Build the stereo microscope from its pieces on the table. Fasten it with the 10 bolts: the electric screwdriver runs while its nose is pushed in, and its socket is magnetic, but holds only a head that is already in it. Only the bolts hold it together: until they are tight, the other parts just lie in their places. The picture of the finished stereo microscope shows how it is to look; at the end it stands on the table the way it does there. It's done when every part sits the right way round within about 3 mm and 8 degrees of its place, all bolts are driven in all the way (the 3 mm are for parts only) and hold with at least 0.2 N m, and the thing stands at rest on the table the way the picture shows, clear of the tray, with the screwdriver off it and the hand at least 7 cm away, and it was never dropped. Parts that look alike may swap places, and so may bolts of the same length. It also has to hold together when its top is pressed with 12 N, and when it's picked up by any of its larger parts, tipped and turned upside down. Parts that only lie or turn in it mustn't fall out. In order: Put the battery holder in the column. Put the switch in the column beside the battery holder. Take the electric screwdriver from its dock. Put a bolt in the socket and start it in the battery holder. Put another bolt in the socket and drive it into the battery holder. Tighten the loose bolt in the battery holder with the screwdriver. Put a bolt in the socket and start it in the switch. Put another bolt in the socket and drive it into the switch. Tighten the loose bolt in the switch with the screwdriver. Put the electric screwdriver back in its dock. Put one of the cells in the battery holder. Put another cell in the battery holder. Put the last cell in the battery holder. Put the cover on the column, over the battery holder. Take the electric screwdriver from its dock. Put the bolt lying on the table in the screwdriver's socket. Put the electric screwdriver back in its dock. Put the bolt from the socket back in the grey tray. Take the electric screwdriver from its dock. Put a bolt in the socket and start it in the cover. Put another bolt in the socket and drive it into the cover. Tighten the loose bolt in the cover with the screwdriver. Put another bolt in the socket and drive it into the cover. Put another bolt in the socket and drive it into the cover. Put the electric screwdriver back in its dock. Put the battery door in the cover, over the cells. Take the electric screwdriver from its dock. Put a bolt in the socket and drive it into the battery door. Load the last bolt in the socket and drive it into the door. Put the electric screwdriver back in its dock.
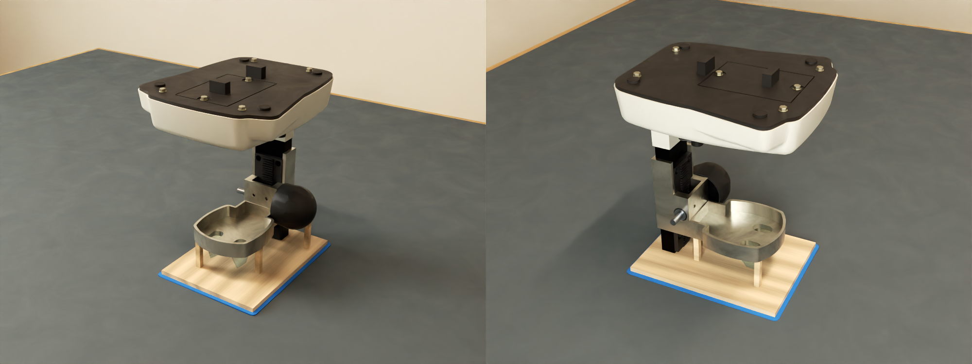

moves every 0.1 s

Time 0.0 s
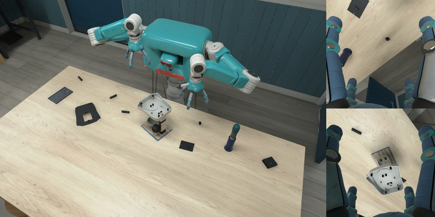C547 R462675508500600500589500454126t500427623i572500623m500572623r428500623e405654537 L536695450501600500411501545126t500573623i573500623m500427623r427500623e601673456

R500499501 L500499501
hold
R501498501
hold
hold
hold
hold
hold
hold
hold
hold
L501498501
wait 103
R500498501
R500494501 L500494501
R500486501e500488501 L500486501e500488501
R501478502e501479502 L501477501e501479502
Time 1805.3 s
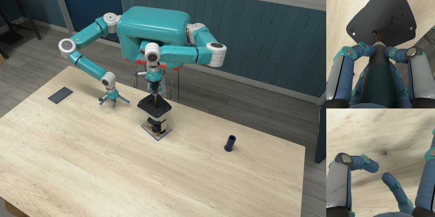C547 R415759503500600500494500600012t500487611i592500612m500512611r406500610e359671532 L486685458502600502420500560022t500517622i520500622m500482622r484500622e557641466

Lt502478487i468502479m507532478r527502482
Lt502478487i468502478m507532477r527502482
Lt502478487i468502478m507532477r527502482
Lt502478487i468502479m507532478r527502482
Lt502478487i468502479m507532478r527502482
Lt502478487i468502479m507532478r527502482
Lt502478487i468502478m507532477r527502482
Lt502478487i468502478m507532477r527502482
Lt502478487i468502479m507532478r527502482
Lt502478487i468502479m507532478r527502482
Lt502478487i468502479m507532478r527502482
Lt502478487i468502478m507532478r527502482
Lt502478487i468502478m507532478r527502482
Lt502478487i468502479m507532478r527502482
Lt502478487i468502479m507532478r527502482
Lt502478487i468502479m507532478r527502482
Lt502478487i468502478m507532478r527502482
Lt502478487i468502478m507532478r527502482
Lt502478487i468502479m507532478r527502482
Lt502478487i468502479m507532478r527502482
Lt502478487i468502478m507532478r527502482
Lt502478487i468502478m507532478r527502482
Lt502478487i468502478m507532478r527502482
Lt501478487i468502479m507532478r527502482
Lt501478487i468502479m507532478r527502482
Lt501478487i468502478m507532478r527502482
Lt501478487i468502478m507532478r527502482
Lt501478487i468502478m507532478r527502482
Lt501478487i468502479m507532478r527502482
Lt501478487i468502479m507532478r527502482
Lt501478487i468502479m507532478r527502483
Lt501478487i468502478m507532478r527502482
Lt501478487i468502478m507532478r527502482
Lt501478487i468502478m507532478r527502482
Lt501478487i468502479m507532478r527502483
Lt501478487i468502479m507532478r527502483
Lt501478487i468502478m507532478r527502482
Lt501478487i468502478m507532478r527502482
Lt501478487i468502478m507532478r527502482
Lt501478487i468502479m507532478r527502483
Lt501478487i468502479m507532478r527502483
Lt501478487i468502478m507532478r527502482
Lt501478487i468502478m507532478r527502482
Lt501478487i468502478m507532478r527502482
Lt501478487i468502479m507532478r527502483
Lt501478487i468502479m507532478r527502483
Lt501478487i468502478m507532478r527502482
Lt501478487i468502478m507532478r527502482
Lt501478487i468502478m507532478r527502482
Lt501478487i468502479m507532478r527502483
Lt501478487i468502479m507532478r527502483
Lt501478487i468502478m507532478r527502482
Lt501478487i468502478m507532478r527502482
Lt501478487i468502478m507532478r527502482
Lt501478487i468502479m507532478r527502483
Lt501478487i468502479m507532478r527502483
Lt501478487i468502478m506532478r527502482
Lt501478487i468502478m506532478r527502482
Lt501478487i468502478m506532478r527502482
R500500500 L501503501t501478487i468502478m506532478r527502482
R499505500 L501500501t501478487i468502479m506532478r527502483
R498511499 L501495501t501478487i468502479m506532478r527502482
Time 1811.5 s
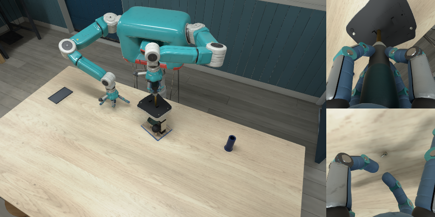C547 R415760503500600500494500600012t500487611i592500612m500512611r406500610e359672532 L486684458502600502420500560022t500517622i520500622m500482622r484500622e557641466

R498515499500499500500 L500487501t501478487i468502479m506532478r527502483
R498516499 L497480505t501477486i468502479m506532478r527502482
R499513500 L490473517t501477486i467502477m506532478r527502482
R500508501 L483474530499500500500t501477486i466502477m506532478r527502482
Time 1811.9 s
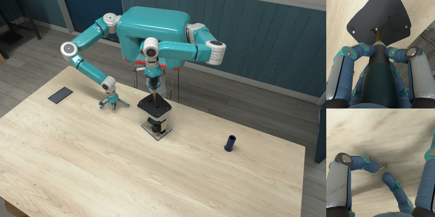C547 R414767502500600501493499600012t500487611i592500612m500512611r406500610e360676532 L484678461502600503420500560022t500517622i520500623m500482622r484500623e555637467

R500506501 L477480537498500501500t501477486i467502477m506532478r527502482
R500504501 L475486538498500501500t501477486i467502477m506532478r527502482
Ri504500496 L479490532t501477486i467502477m506532478r527502482
R500501501i504500496 L484492523499500501500t501477486i467502477m506532478r527502482
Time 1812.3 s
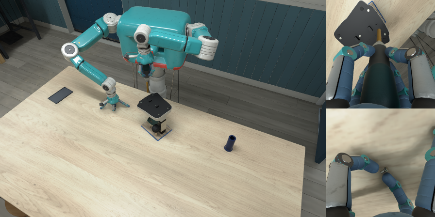C547 R414768502500600500493500600012t500487611i593500612m500512611r406500610e360677532 L475672476501600500420501561022t500517622i520500623m500482622r484500623e545632468

Ri505500496 L492495511t501477486i467502477m506532478r527502482
Ri505500495 L498497503t501477486i467502477m506532478r527502482
Ri505500495 Lt501477486i467502477m506532478r527502482
Lt501477486i467502477m506532478r527502482
Ri503500497m500500501 Lt501477486i467502477m506532478r527502482
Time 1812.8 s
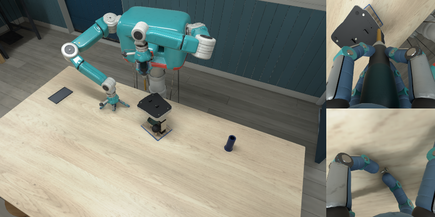C547 R414768502500600500493500600012t500488611i595500610m500513611r406500610e360677532 L472671479500600499420500560022t500517622i520500623m500482622r484500623e543631468

Lt501477486i467502477m506532478r527502482
Lt501477486i467502477m506532478r527502482
Rt500499502 Lt501477486i467502477m506532478r527502482
Rm500500502 Lt501477486i467502477m506532478r527502482
Lt501477486i467502477m506532478r527502482
Lt501477486i467502477m506532478r527502482
Lt501477486i467502477m506532478r527502482
Rm500501501 Lt501477486i467502477m506532478r527502482
Lt501477486i467502477m506532478r527502482
Lt501477486i467502477m506532478r527502482
Lt501477486i467502477m506532478r527502482
Lt501477486i467502477m506532478r527502482
Rm500501502 Lt501477486i467502477m506532478r527502482
Lt501477486i467502477m506532478r527502482
Lt501477486i467502477m506532478r527502482
R500500501 Lt501477486i467502477m506532478r527502482
R500499502t500498502 Lt501477486i467502477m506532478r527502482
Lt501477486i467502477m506532478r527502482
R499500502 Lt501477486i467502477m506532478r527502482
L500497501t501477486i467502477m506532478r527502482
R499501502 Lt501477486i467502477m506532478r527502482
Rm500502501 Lt501477486i467502477m506532478r527502482
Lt501477486i467502477m506532478r527502482
Lt501477486i467502477m506532478r527502482
Rt500499501 Lt501477486i467502477m506532478r527502482
R499501502 Lt501477486i467502477m506532478r527502482
Lt501477486i467502477m506532478r527502482
Lt501477486i467502477m506532478r527502482
Lt501477486i467502477m506532478r527502482
Rm500503501 Lt501477486i467502477m506532478r527502482
Lt501477486i467502477m506532478r527502482
R499501502 Lt501477486i467502477m506532478r527502482
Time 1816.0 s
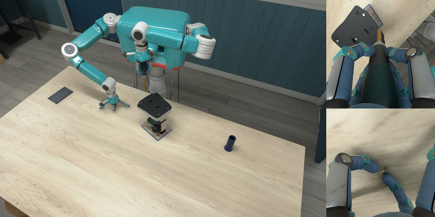C547 R414768502500600500493500600012t500487611i595500610m500513611r405500610e360677533 L472671478500600499420500560022t500517622i520500623m500482622r484500622e543631468

Lt501477486i467502477m506532478r527502482
Rm500502502 Lt501477486i467502477m506531478r527502482
Lt501477486i467502477m506531478r527502482
Lt501477486i467502477m506532478r527502482
Lt501477485i467502477m506532478r527502481
Lt501477485i467502477m506531478r527502481
Rt500499502 Lt501477485i467502477m506531478r527502481
Lt501477486i467502477m506532478r527502482
Lt501477486i467502477m506532478r527502482
R499500502m500502502 Lt501477486i467502477m506532478r527502482
R499499502t500498502 Lt501477486i467502477m506532478r527502481
Rm500502502 Lt501477486i467502477m506532478r527502482
R499500502 Lt501477486i467502477m506532478r527502482
Lt501477486i467502477m506532478r527502482
R499501502 Lt501477486i467502477m506532478r527502481
Lt501477486i467502477m506532478r527502481
Lt501477486i467502477m506532478r527502482
Lt501477486i467502477m506532478r527502482
Rt500499501 Lt501477486i467502477m506532478r527502482
Lt501477486i467502477m506532478r527502481
Lt501477486i467502477m506532478r527502481
Lt501477486i467502477m506532478r527502481
Ri502500498 Lt501477486i467502477m506532478r527502482
Lt501477486i467502477m506532478r527502482
Lt501477486i467502477m506532478r527502481
Lt501477486i467502477m506532478r527502481
Lt501477486i467502477m506532478r527502481
Lt501477486i467502477m506532478r527502481
Lt501477486i467502477m506532478r527502481
Rt500500501 Lt501477486i467502477m506532478r527502481
Lt501477486i467502477m506532478r527502481
Rm500501501 Lt501477486i467502477m506532478r527502481
Lt501477486i467502477m506532478r528502481
Lt501477486i467502477m506532478r528502481
R499500502 Lt501477486i467502477m506532478r527502481
R499499502 Lt501477486i467502477m506532478r527502481
Lt501477486i467502477m506531478r528502481
R499501502 Lt501477486i467502477m506531478r528502481
Lt501477485i467502477m506532478r528502481
R499502502 Lt501477485i467502477m506532478r528502481
Lt501477486i467502477m506532478r528502481
Lt501477486i467502477m506532478r528502481
Lt501477486i467502477m506532478r528502481
Lt501477486i467502477m506532478r528502481
Lt501477486i467502477m506531478r528502481
Lt501477486i467502477m506531478r528502481
Lt501477485i467502477m506532478r528502481
Lt501477485i467502477m506532478r528502481
Lt501477486i467502477m506532478r528502481
Rm500500501 Lt501477486i467502477m506531478r528502481
Lt501477486i467502477m506531478r528502481
Lt501477486i467502477m506532478r528502481
Lt501477485i467502477m506532478r528502481
Lt501477485i467502477m506532478r528502481
Lt501477486i467502477m506531478r528502481
Lt501477486i467502477m506531478r528502481
Lt501477486i467502477m506532478r528502481
Lt501477485i467502477m506532478r528502481
Rt500499501 Lt501477485i467502477m506532478r528502481
Rt500499500 Lt501477486i467502477m506531478r528502481
Lt501477486i467502477m506531478r528502481
Rm500500501 Lt501477486i467502477m506532478r528502481
Lt501477485i467502477m506532478r528502481
Rt500501501 Lt501477486i467502477m506532478r528502481
Lt501477486i467502477m506531478r528502481
Lt501477486i467502477m506531478r528502481
Lt501477486i467502477m506532478r528502481
Lt501477485i467502477m506532478r528502481
Lt501477485i467502477m506532478r528502481
Lt501477486i467502477m506531478r528502481
Lt501477486i467502477m506531478r528502481
Lt501477486i467502477m506532478r528502481
Rm500500502 Lt501477485i467502477m506532478r528502481
Lt501477486i467502477m506532478r528502481
Lt501477486i467502477m506531478r528502481
Rm500501502 Lt501477486i467502477m506531478r528502481
Lt501477486i467502477m506531478r528502481
Rt500501500 Lt501477485i467502477m506532478r528502481
Lt501477485i467502477m506532478r528502481
Lt501477486i467502477m506531478r528502481
R499501501 Lt501477486i467502477m506531478r528502481
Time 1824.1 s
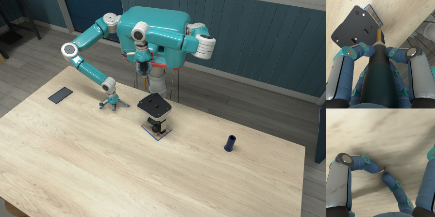C547 R414768502500600500493500600011t500488611i595500610m500512611r405500610e360677533 L472671478500600499420500560022t500517622i520500623m500482622r484500622e543631468

Lt501477486i467502477m506532478r528502481
Rm500502502 Lt501477485i467502477m506532478r528502481
Rt500500501 Lt501477485i467502477m506531478r528502481
R499500501 Lt501477486i467502477m506531478r528502481
R499499501t500504500i501500499m500496501 Lt501477486i467502477m506531478r528502481
Rt500505500m500495500 Lt501477486i467502477m506532478r528502481
Rm500495500 Lt501477485i467502477m506532478r528502481
Rt500505500i502500498m500495500 Lt501477485i467502477m506531478r528502481
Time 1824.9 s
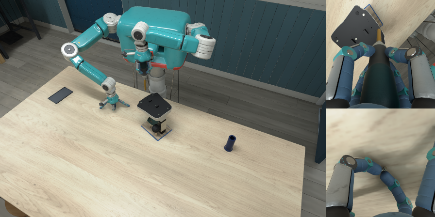C547 R414768502500600501493500600002t500493611i594500610m500508611r405500610e360677533 L472671478500600499420500560022t500517622i520500623m500482622r484500622e543631468

Rt500505500m500495500 Lt501477486i467502477m506531478r528502481
Rm500495500 Lt501477486i467502477m506531478r528502481
Rt500500499i502500498m500498498r499500499 Lt501477486i467502477m506532478r528502481
Rt500501497i499500500m500496496r501500501 Lt501477485i467502477m506532478r528502481
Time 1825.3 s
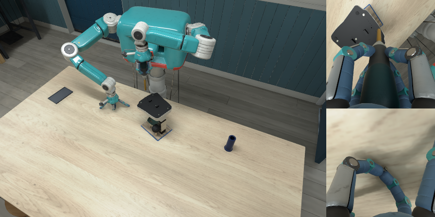C547 R414768502500600500493500600000t500495611i594500611m500506611r405500610e360677533 L472671478500600499420500560022t500517622i520500623m500482622r484500622e543631468

Ri498500502r503500503 Lt501477485i467502477m506531478r528502481
Rt500503499i497500502m500496498r504500503 Lt501477486i467502477m506531478r528502481
Ri497500502r504500503 Lt501477486i467502477m506531478r528502481
Ri496500503r504500503 Lt501477486i467502477m506532478r528502481
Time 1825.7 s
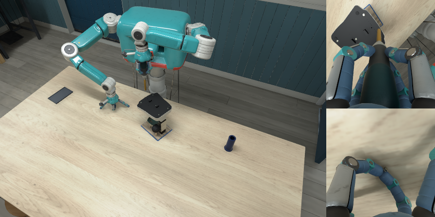C547 R414768502500600500493500600000t500495611i592500612m500506611r408500612e360677533 L472671478500600499420500560022t500517622i520500623m500482622r484500622e543631468

Ri495500504r505500504 Lt501477485i467502477m506532478r528502481
Rt500503498i495500504m500495497r505500504 Lt501477485i467502477m506531478r528502481
Rr505500504 Lt501477486i467502477m506531478r528502481
Ri496500503r504500503 Lt501477486i467502477m506531478r528502481
Rr503500502 Lt501477486i467502477m506532478r528502481
Lt501477485i467502477m506532478r528502481
Lt501477486i467502477m506531478r528502481
Rr505500504 Lt501477486i467502477m506531478r528502481
Lt501477486i467502477m506531478r528502481
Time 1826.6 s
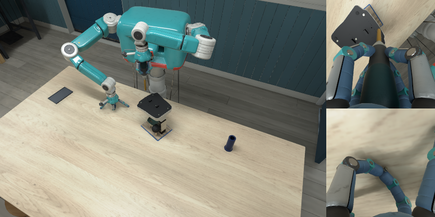C547 R414768502500600500493500600000t500495611i592500613m500506611r408500613e360677533 L472671478500600499420500560022t500517622i520500623m500482622r484500622e543631468

Lt501477485i467502477m506532478r528502481
Rr503500502 Lt501477485i467502477m506532478r528502481
Lt501477486i467502477m506531478r528502481
Lt501477486i467502477m506531478r528502481
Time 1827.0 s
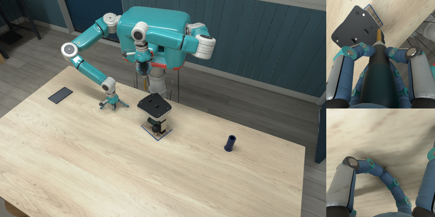C547 R414768502500600500493500600000t500495611i592500613m500506611r410500614e360677533 L472671478500600499420500560022t500517622i520500623m500482622r484500622e543631468

Rt500505496m500492495 Lt501477486i467502477m505531478r528502481
Rt500508494m500488491 Lt501477485i467502477m505532478r528502481
R500499501t500510492i495500504m500485488r503500502 Lt501477485i467502477m505532478r528502481
R500497502r504500503 Lt501477486i467502477m505531478r528502481
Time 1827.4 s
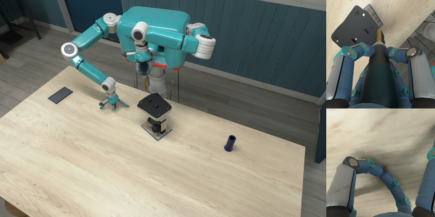C547 R414768502501600500493500600000t500496611i592500613m500506611r410500614e360677533 L472671478500600499420500560022t500517622i520500623m500482622r484500622e543631468

R500494502r504500503 Lt501477486i467502477m505531478r528502481
R499490501i495500504r503500502 Lt501477486i467502477m505531478r528502481
R500487501r502500501 Lt501477485i467502477m505532478r528502481
R501487501i497500502 Lt501477485i467502477m505532478r528502481
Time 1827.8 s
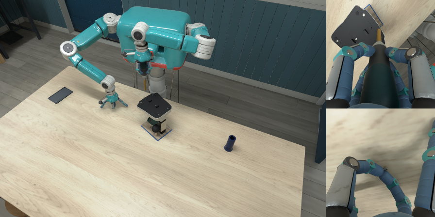C547 R414764502500600500493500600000t500496611i586500617m500506611r418500619e359675533 L472671478500600499420500560022t500517622i520500623m500482622r484500622e543631468

R501491501 Lt501477486i467502477m505531478r528502481
R500495500 Lt501477486i467502477m505531478r528502481
Lt501477486i467502477m505531478r528502481
Ri499500501 Lt501477486i467502477m505532478r528502481
Lt501477485i467502477m505531478r528502481
Lt501477486i467502477m505531478r528502481
Ri500500499 Lt501477486i467502477m505531478r528502481
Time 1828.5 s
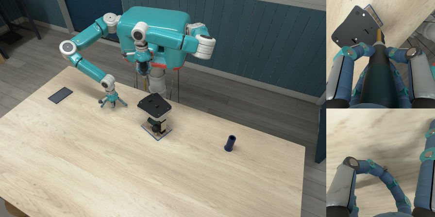C547 R414763502500600500493500600000t500496611i584500618m500506611r419500620e359674533 L472671478500600499420500560022t500517622i520500623m500482622r484500622e543631468

Lt501477486i467502477m505531478r528502481
Lt501477485i467502477m505531478r528502481
Lt501477485i467502477m505531478r528502481
Lt501477486i467502477m505531478r528502481
Lt501477486i467502477m505531478r528502481
Lt501477486i467502477m505532478r528502481
Lt501477485i467502477m505532478r528502481
R501497501500501500500 Lt501477486i467502477m505531478r528502481
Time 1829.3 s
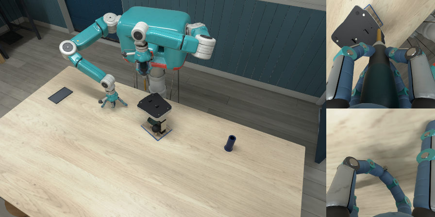C547 R414763502500600500493500600000t500496611i581500620m500506611r419500620e359674533 L472671478500600499420500560022t500517622i520500623m500482622r484500622e543631468

R500492501500504499500 Lt501477486i467502477m505531478r528502481
R499487500499509498500 Lt501477486i467502477m505531478r528502481
R497486500499523494500e488493512 Lt501477485i467502477m505531478r528502481
R496487500499535489500 Lt501477485i467502477m505531478r528502481
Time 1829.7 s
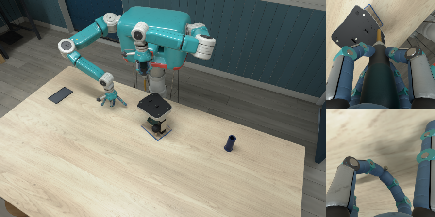C547 R413759502505600499511500599000t500496611i581500620m500506611r419500620e356672536 L472671478500600499420500560022t500517622i520500623m500482622r484500622e543631468

R494487500501542487500 Lt501477486i467502477m505531478r528502481
R493488500503544486500 Lt501477486i467502477m505531478r528502481
R494488501505545485500 Lt501477486i467502477m505531478r528502481
R495487501507545484500e486499526 Lt501477485i467502477m505531478r528502481
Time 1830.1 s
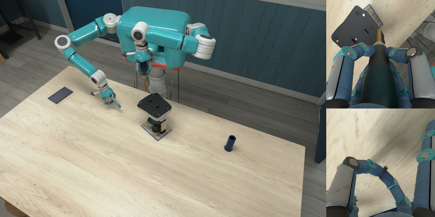C547 R411754502523597494568488572000t500496611i581500620m500506611r419500620e348673548 L472671478500600499420500560022t500517622i520500623m500482622r484500622e543631468

R494488501509543484500 Lt501477485i467502477m505531478r528502481
R494488500511543483500 Lt501477486i467502477m505531478r528502481
R494488500513542482500 Lt501477486i467502477m505531478r528502481
R494488500515541482500 Lt501477486i467502477m505531478r528502481
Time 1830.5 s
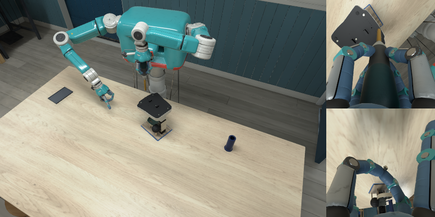C547 R409750501539591489591464522000t500496611i581500620m500506611r419500620e343673558 L472671478500600499420500560022t500517622i520500623m500482622r484500622e543631468

R494488500516540482500e493496518 Lt501477485i467502477m505531478r528502481
R494488500518539481500 Lt501477485i467502477m505531478r528502481
R494489501521537480500 Lt501477486i467502477m505531478r528502481
R494489501522536479500 Lt501477486i467502477m505531478r528502481
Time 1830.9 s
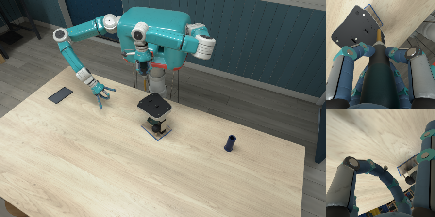C547 R407745501557580483566443451000t500496611i581500620m500506611r419500620e341672566 L472671478500600499420500560022t500517622i520500623m500482622r484500622e543632468

R494488501524535479500 Lt501477486i467502477m505531478r528502481
R495488500525533478500 Lt501477485i467502477m505531478r528502481
R495488500527532478500 Lt501477485i467502477m505531478r528502481
R496490501527529478500 Lt501477486i467502477m505531478r528502481
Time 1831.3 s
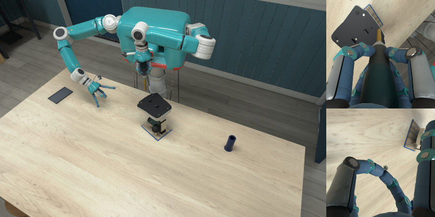C547 R405741501570569479519454414000t500496611i581500620m500506611r419500620e339672571 L472671478500600499420500560022t500517622i520500623m500482622r484500622e543632468

R497492501523523481500 Lt501477486i467502477m505531478r528502481
R498493500517516486500 Lt501477486i467502477m505531478r528502481
R499495501509508493500 Lt501477486i467502477m505531478r528502481
Lt501477485i467502477m505531478r528502481
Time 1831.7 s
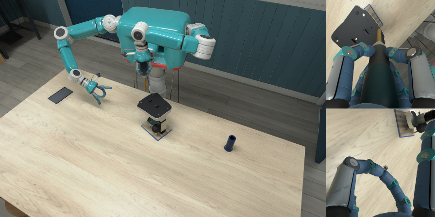C547 R404738501578557475482483403000t500496611i581500620m500506611r419500620e339673574 L472671478500600499420500560022t500517622i520500623m500482622r484500622e543632468

Lt501477485i467502477m505531478r528502481
Lt501477486i467502477m505531478r528502481
Lt501477486i467502477m505531478r528502481
Lt501477486i467502477m505531478r528502481
Rt500510491m500483485 L499497502t501477486i467502477m505531478r528502481
Rt500513488m500479480 L492498505502500504500t501477485i467502477m505531478r528502481
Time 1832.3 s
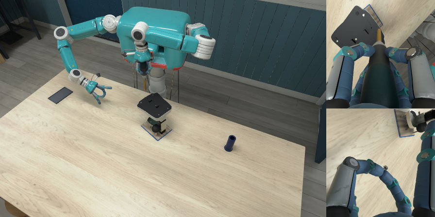C547 R404738501578557476482483403000t500496611i581500620m500506611r419500620e339673574 L472671479500600500420500560022t500517622i520500623m500482622r484500622e543632468

Rt500514487m500479479 L482501508503500509500t501477485i467502477m505531478r528502481
L472509511505500514500t501477486i467502477m505532478r528502481
L464516513506501517500t501477486i467502477m505532478r528502481
L461520515507501519500t501477486i467502477m505532478r528502481
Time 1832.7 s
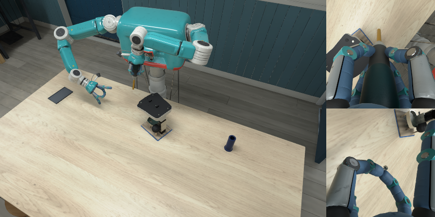C547 R404738501578557476482483403000t500496611i581500620m500506611r419500620e339673574 L458677483478597508423478560022t500517622i520500623m500482622r484500622e540638467

L461522517507500519500t501477486i467502477m505532478r528502481
L461522518507500519500t501477486i467502477m505532478r528502481
L460522519507500519500t501477486i467502477m505532478r528502481
L463522516506500515500t501477486i467502477m505532478r528502481
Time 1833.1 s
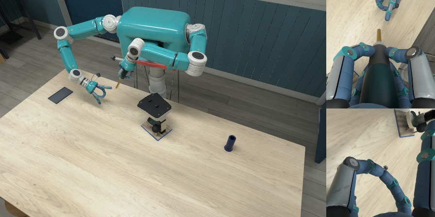C547 R404738501578557476482483403000t500496611i581500620m500506611r419500620e339673574 L440687491453587517433452556022t500517622i520500623m500482622r484500622e536652465

L468524512504500510500t501477486i467502477m505532479r528502481
L473528509502500506500t501477486i467502477m505532479r528502481
L477530507t501477486i467502477m505532478r528502481
L481526506t501477486i467502477m505532478r528502481
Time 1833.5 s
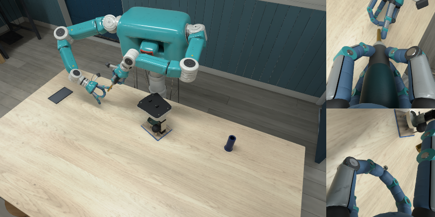C547 R404738501578557476482483403000t500496611i581500620m500506611r419500620e339673574 L429698494447583520436446555022t500517622i520500623m500481623r484500622e528663467

L485520506t501477486i467502477m505532478r528502481
L491512505t501477486i467502477m505532478r528502481
L495506503t501477486i467502477m505532478r528502481
Lt501477486i467502477m505532478r528502481
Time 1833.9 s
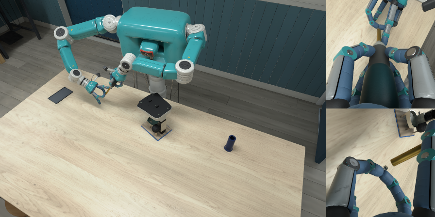C547 R404738501578557476482483403000t500496611i581500620m500506611r419500620e339673574 L424706495447583520436446555022t500517622i519500623m500481623r484500622e523666469

L500499501t501477486i467502477m505532478r528502481
Lt501477486i467502477m505532478r528502481
Lt501477486i467502477m505532478r528502481
Lt501477486i467502477m505532478r528502481
Lt501477486i467502477m505532478r528502481
Lt501477486i467502477m505532478r528502481
Lt501477486i467502477m505532478r528502481
Lt501477486i467502477m505532478r528502481
Lt501477486i467502477m505532478r528502481
Lt501477486i467502477m505532478r528502481
Lt501477486i467502477m505532478r528502481
Lt501477486i467502477m505532478r528502481
Lt501477486i467502477m505532478r528502481
Lt501477486i467502477m505532478r528502481
Lt501477486i467502477m505532478r528502481
Lt501477486i467502477m505532478r528502481
Lt501477486i467502477m505532478r528502481
Lt501477486i467502477m505532478r528502481
Lt501477486i467502477m505532478r528502481
Lt501477486i467502477m505532478r528502481
Lt501477486i467502477m505532478r528502481
Lt501477486i467502477m505532478r528502481
Lt501477486i467502477m505532478r528502481
Lt501477486i467502477m505532478r528502481
Lt501477486i467502477m505532478r528502481
Lt501477486i467502477m505532478r528502481
Lt501477486i467502477m505532478r528502481
Lt501477486i467502477m505532478r528502481
Lt501477486i467502477m505532478r528502481
Lt501477486i467502477m505532478r528502481
Lt501477486i467502477m505532478r528502481
Lt501477486i467502477m505532478r528502481
Lt501477486i467502477m505532478r528502481
Lt501477486i467502477m505532478r528502481
Lt501477486i467502477m505532478r528502481
Lt501477486i467502477m505532478r528502481
Lt501477486i467502477m505532478r528502481
Lt501477486i467502477m505532478r528502481
Lt501477486i467502477m505532478r528502481
Lt501477486i467502477m505532478r528502481
Rm500478478 L500498501t501477486i467502477m505532478r528502481
L499499500t501477486i467502477m505532478r528502481
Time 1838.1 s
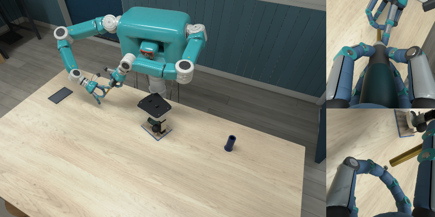C547 R404738501578557476482483403000t500496611i582500620m500506611r418500619e339673574 L424706495447582520436446555022t500517622i519500623m500481623r484500622e523667469

L498499499t501477486i467502477m505532478r528502481
L498499499t501477486i467502477m505532478r528502481
L499499500t501477486i467502477m505532478r528502481
Lt501477486i467502477m505532478r528502481
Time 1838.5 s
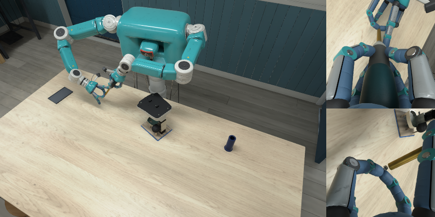C547 R404738501578557476482483403000t500496611i582500620m500506611r418500619e339673574 L423707495447583520436446555022t500517622i519500623m500481623r484500622e523667469

Lt501477486i467502477m505532478r528502481
Lt501477486i467502477m505532478r528502481
Lt501477486i467502477m505532478r528502481
Lt501477486i467502477m505532478r529502481
Lt501477486i467502477m505532478r529502481
Lt501477486i467502477m505532478r529502481
Lt501477485i467502476m505532477r529502480
Lt501477485i467502476m505532477r529502480
Lt501477486i467502477m505532478r529502481
Lt501477486i467502477m505532477r529502480
Lt501477486i467502477m505532477r529502480
Lt501477486i467502477m505532477r529502480
Lt501477486i467502477m505532477r529502480
L500499501t501477486i467502477m505532477r529502480
L500500501t501477486i467502477m505532477r529502480
L500500502t501477486i467502477m505532477r529502480
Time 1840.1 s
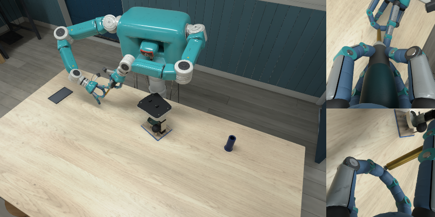C547 R404738501578557476482483403000t500496611i582500619m500506611r417500619e339673574 L423707495447583520436446555022t500517622i519500622m500481622r484500623e522667469

Lt501477486i467502477m505532477r529502480
L500498502t501477486i467502477m505532477r529502480
L500498502t501477486i467502477m505532477r529502480
L501498502t501477486i467501477m505532477r529502480
Lt501477486i467501477m505532477r529502480
